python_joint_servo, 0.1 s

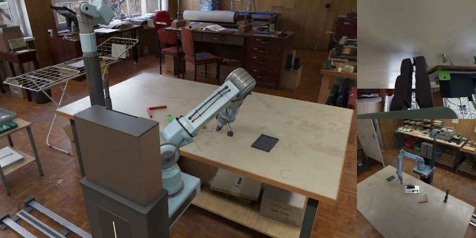R joints 38 54 44 106 -25 24 -67, 610 13 780, 25 43 -87, -91 41 -6, 6. Torso joints 432. Base. Camera -696 -570 1543, 75 49 -44, 54 -84 -2
arm.servo_j([0.659, 0.934, 0.774, 1.842, -0.428, 0.411, -1.164])
arm.gripper.move(0.006)
torso.move(0.432)
base.move(0.000, 0.000, 0.000)

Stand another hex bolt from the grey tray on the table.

arm.servo_j([0.654, 0.939, 0.768, 1.841, -0.430, 0.408, -1.164])
arm.gripper.move(0.000)
